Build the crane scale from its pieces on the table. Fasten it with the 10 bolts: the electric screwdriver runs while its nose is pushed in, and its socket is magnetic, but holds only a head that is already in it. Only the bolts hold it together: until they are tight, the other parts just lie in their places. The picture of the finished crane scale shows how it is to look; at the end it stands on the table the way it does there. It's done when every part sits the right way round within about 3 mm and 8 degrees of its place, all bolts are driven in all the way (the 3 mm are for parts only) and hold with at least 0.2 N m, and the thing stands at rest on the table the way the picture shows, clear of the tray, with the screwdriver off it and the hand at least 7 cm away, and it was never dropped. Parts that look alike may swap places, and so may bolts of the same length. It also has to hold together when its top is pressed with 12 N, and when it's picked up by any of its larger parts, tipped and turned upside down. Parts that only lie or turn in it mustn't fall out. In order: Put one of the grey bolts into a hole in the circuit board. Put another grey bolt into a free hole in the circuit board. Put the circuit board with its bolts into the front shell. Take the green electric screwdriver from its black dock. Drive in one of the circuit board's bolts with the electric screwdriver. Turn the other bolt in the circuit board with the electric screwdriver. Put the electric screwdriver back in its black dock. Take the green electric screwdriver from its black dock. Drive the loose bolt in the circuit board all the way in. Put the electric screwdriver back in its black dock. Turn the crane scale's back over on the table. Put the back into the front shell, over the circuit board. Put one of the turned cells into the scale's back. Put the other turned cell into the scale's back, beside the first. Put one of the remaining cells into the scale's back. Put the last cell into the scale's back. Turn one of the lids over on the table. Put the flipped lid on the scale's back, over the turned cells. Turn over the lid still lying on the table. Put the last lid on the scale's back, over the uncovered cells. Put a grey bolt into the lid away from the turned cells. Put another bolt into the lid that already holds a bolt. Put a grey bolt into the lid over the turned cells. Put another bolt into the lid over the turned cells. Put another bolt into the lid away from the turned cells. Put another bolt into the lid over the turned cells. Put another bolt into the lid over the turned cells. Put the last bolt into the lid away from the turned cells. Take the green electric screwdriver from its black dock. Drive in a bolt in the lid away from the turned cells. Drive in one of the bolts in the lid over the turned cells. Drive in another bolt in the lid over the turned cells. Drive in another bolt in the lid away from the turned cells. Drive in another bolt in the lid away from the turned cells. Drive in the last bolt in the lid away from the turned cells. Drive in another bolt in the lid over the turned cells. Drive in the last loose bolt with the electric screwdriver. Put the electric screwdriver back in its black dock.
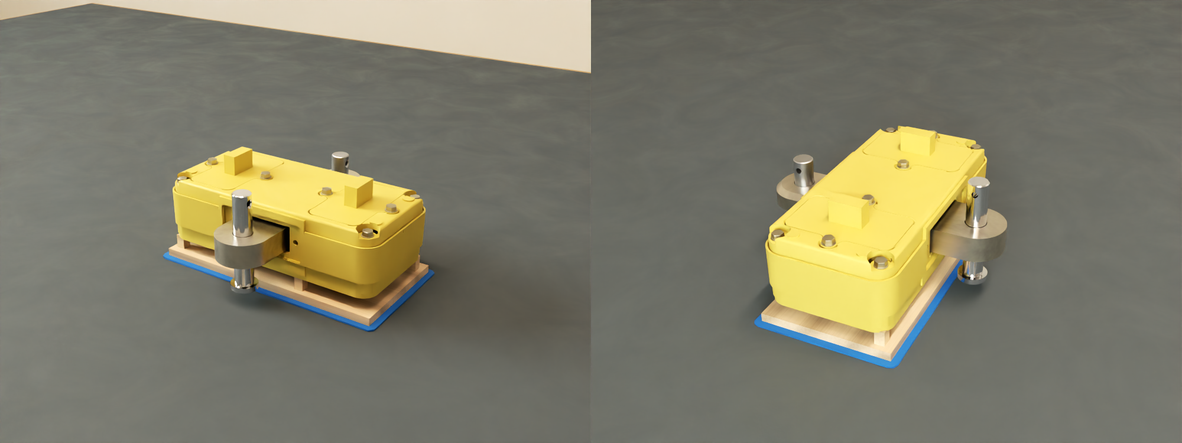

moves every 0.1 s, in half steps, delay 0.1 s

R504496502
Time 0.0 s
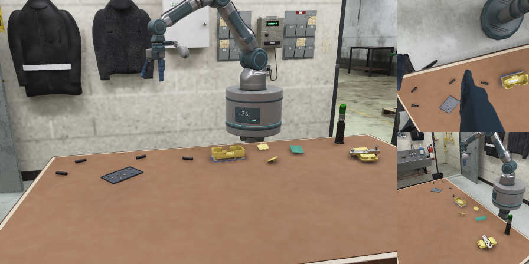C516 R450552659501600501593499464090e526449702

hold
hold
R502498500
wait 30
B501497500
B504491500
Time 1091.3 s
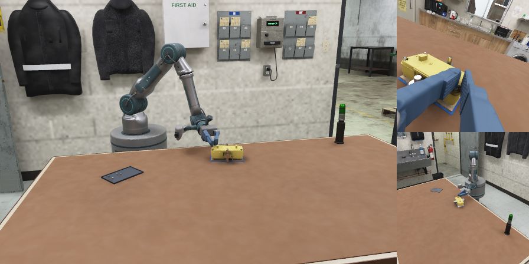C516 R514619608528519406404498471006e464519686

R500498504
hold
hold
R498498504
R498500504
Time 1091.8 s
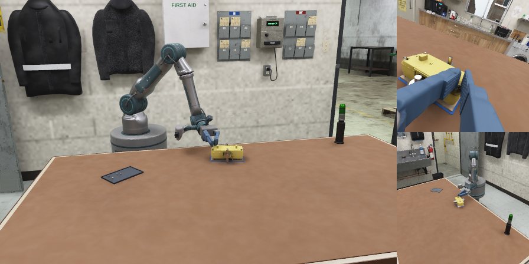C516 R514620608528519406404498471006e465520686

hold
hold
R498498502
hold
R498498504
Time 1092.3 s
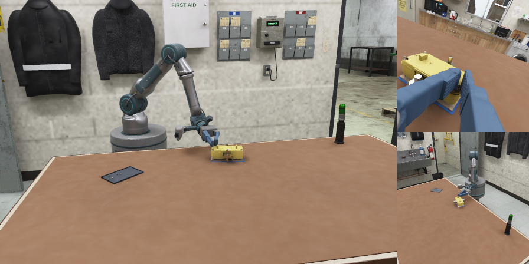C516 R514620608528519406404498471006e465520686

hold
R500500504
hold
hold
hold
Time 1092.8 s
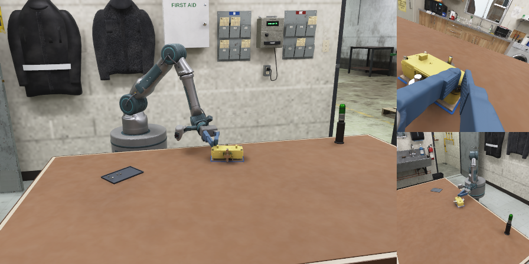C516 R514620608528519406404498471006e465520686

hold
hold
R498500504500500500514
R500500504500500500507
hold
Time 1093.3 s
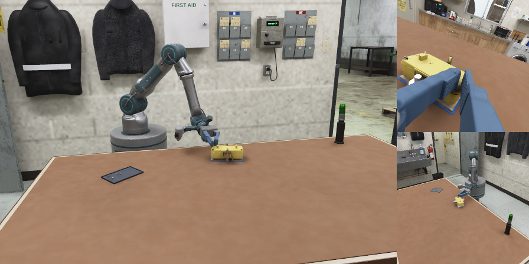C516 R514620608528518406404498471006e465520686

hold
hold
hold
hold
R498500502
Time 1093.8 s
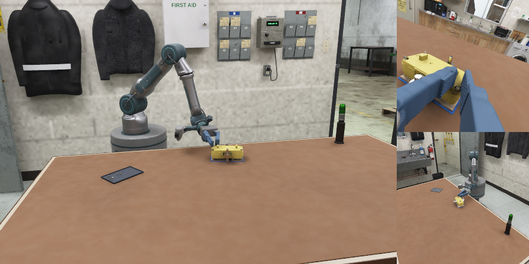C516 R514620608528518406404499471012e465520686

R496498502
R496488502
R498476500
R498470500
R498474502
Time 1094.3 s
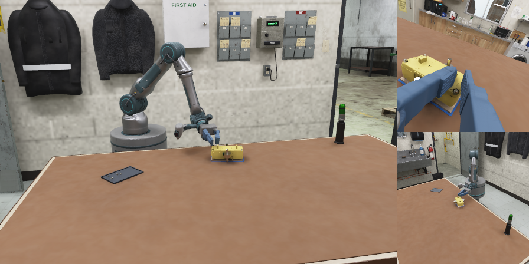C516 R514617608528519406404498471013e463518687

R498482502
hold
hold
hold
hold
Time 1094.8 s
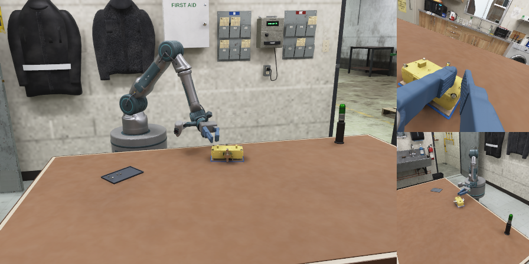C516 R514615608528519406404498471013e461516688

hold
hold
hold
hold
hold
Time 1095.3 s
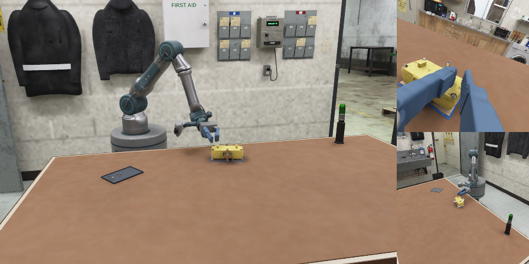C516 R514615608528519406404498471013e461516688

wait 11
R498494502
R494488500500502500500
R486480495502508500500
R469472486504524498500
R447472477506540498504
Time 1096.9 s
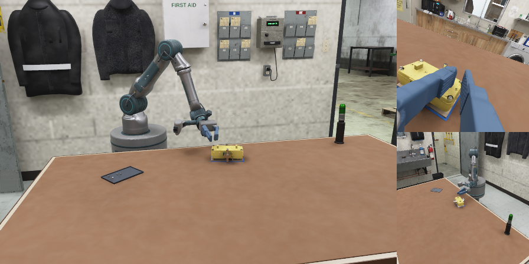C516 R512613608526519405404498473013e460515688

R422484466510558499500
R404494457516572499500
R396500457520576495500
R396504459522576493500
R398506461525574487500
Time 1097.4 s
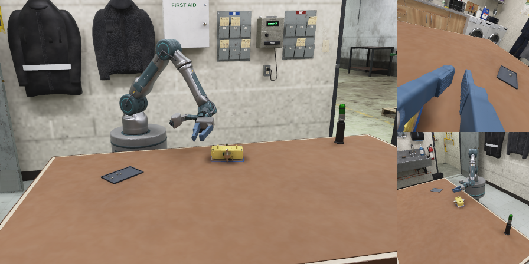C516 R490610597471532410405501531017e458514686

R402508463529572483500
R402504463529568477500
R404502463529564473500
R406502461528560467500
R412504461526556461500
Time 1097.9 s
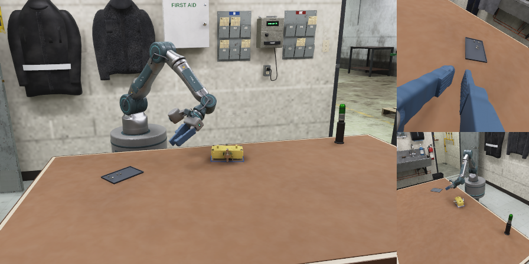C516 R464612587435560453441499581017e452517672

R414506462522552457500
R416506462518548453500
R416504462515544449500
R416500462511542446500
R416498460505540444500
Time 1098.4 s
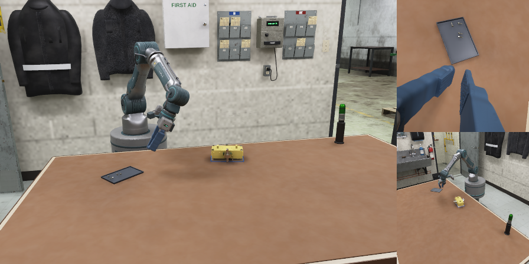C516 R442614576455589494482498598017e434517658

R420502458501536444500
R432510462497530450500
R449522469496524462500
R469534482497516476500
R484542493499508488500
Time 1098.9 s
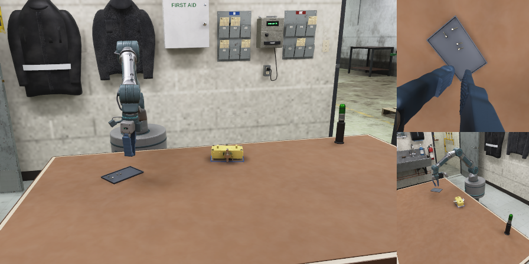C516 R425618566496600501510499599017e413515652

R494536502
R500524502498500498500
R500508502
hold
hold
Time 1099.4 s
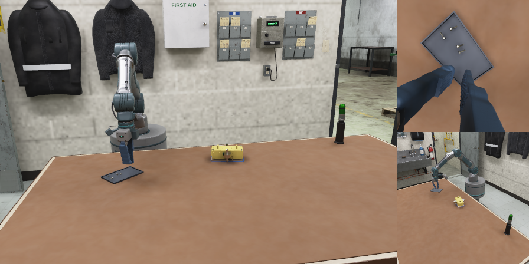C516 R424626566500600500512500599017e411517650

hold
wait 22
R498498502500494500500
R494500502500484500500
R488502501500466500493
R484504503500446500500
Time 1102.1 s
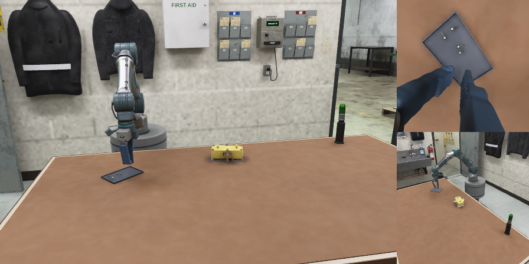C516 R424626566500600501507500600017e411517649

R480508503500430500483
R480508501498420500500
R478508499498416500500
R478508499500414500500
R478512501500420502500
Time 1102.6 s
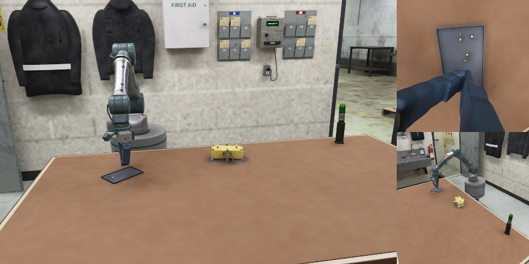C516 R419628565500600500447500585000e409518649

R480518499500432502500
R484522499500452500500
R490524499500472500500
R496518500498488500500
R500510502498496500500
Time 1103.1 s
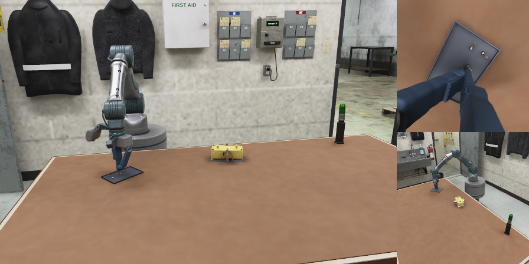C516 R415634564500600501411500546000e407520646

R504504500
R510502497
R516500495
R518498495
R516496495
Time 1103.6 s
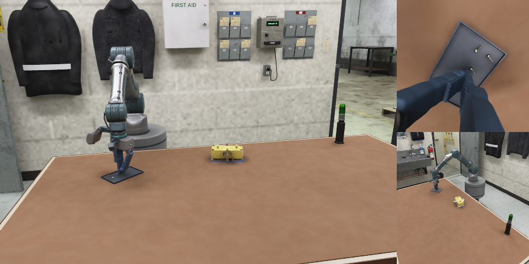C516 R417636563500600500410500544000e408522645

R512494497
R504488500500500500500
R500482504
R498480504
R498484504
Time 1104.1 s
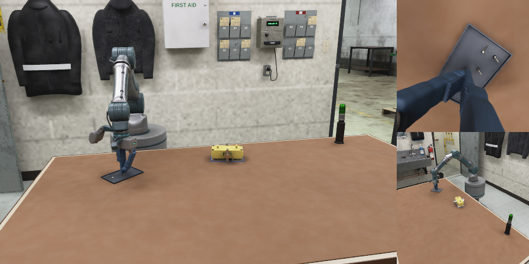C516 R419635562500600500410500544000e409522645

R498488502
hold
hold
hold
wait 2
R500494506500502500514
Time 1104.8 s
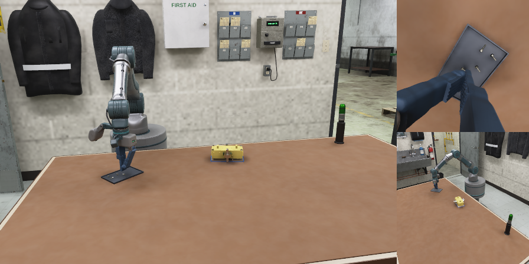C516 R419632563500600500410500544000e409521646

R499486510500504500507
R501478520500512500512
R502472532500520500500
R502472536500524500512
R502478534500520500500
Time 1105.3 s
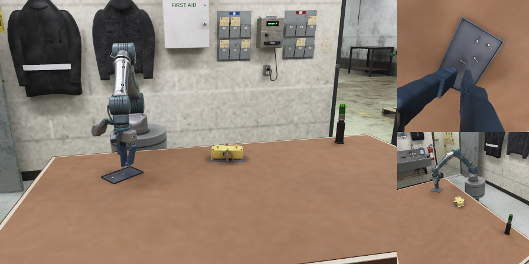C516 R419628567500600500415500553018e409517649

R501488524500514500500
hold
hold
hold
hold
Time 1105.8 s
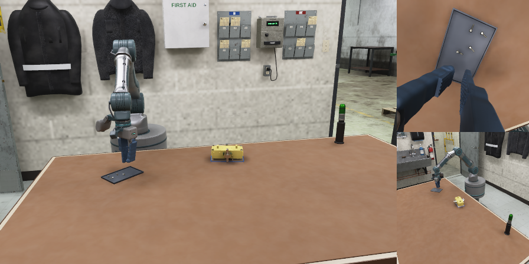C516 R420626571500600500420500560017e409514653

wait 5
R498498500502502502500
R494502494506508506500
R491512484513514515500
R487520473521520523500
R485526471523522525500
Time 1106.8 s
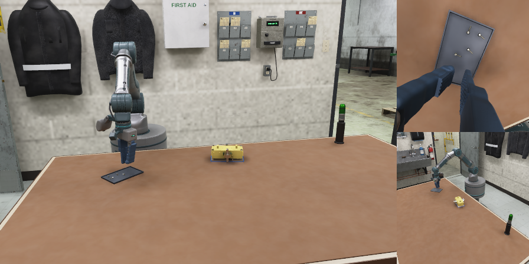C516 R419627569495600505424493564017e410518649

R485528477519520521500
R489522487511514513500
R494514496506506506500
R498506500
hold
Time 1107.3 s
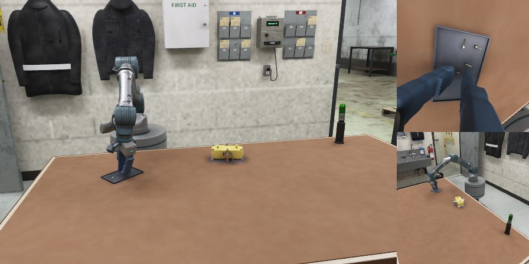C516 R416634564481596521436472572017e414533636

hold
hold
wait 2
R500500502
R502504502
R502506504
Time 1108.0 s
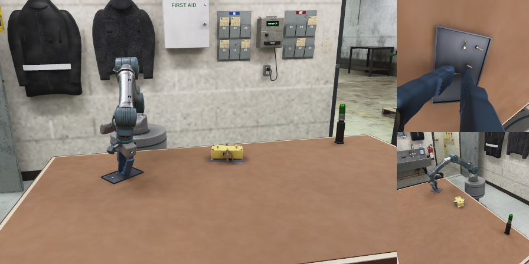C516 R416634564481596521436472572017e414533636

R502504504
R500502504
R500502502
R500502502
R500502500
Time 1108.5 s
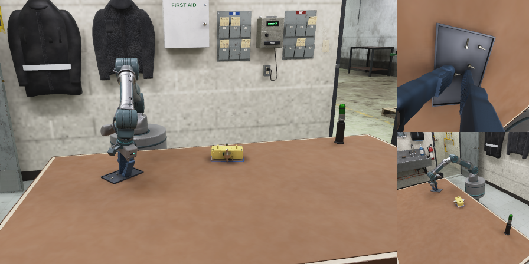C516 R417636564481596521436472572017e415534636

R498502502
hold
R498496502
hold
hold
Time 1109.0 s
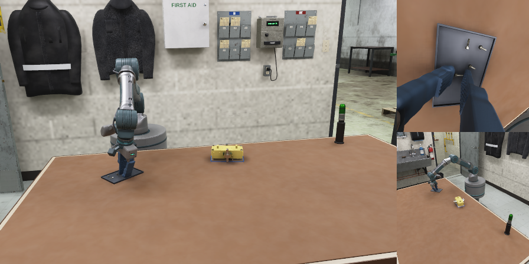C516 R417637563481596521436472572017e415534635

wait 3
R500498504500500500496
hold
hold
R498498502504500502500
R498498502508500506500
R498498500510500508500
